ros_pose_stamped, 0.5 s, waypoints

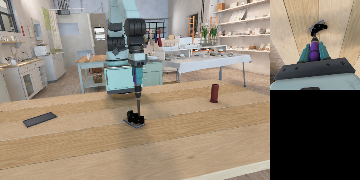R 450 14 218, 0 0 -100, -99 -12 0, 30. Camera 1149 -133 392, -94 18 -29, 20 98 -6
pose: {position: {x: 0.4502, y: 0.0142, z: 0.2177}, orientation: {x: 0.749, y: -0.662, z: 0.001, w: 0.000}}
gripper: {position: 0.0302}

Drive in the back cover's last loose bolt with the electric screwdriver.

pose: {position: {x: 0.4494, y: 0.0153, z: 0.2137}, orientation: {x: 0.749, y: -0.662, z: 0.001, w: 0.001}}
gripper: {position: 0.0001}
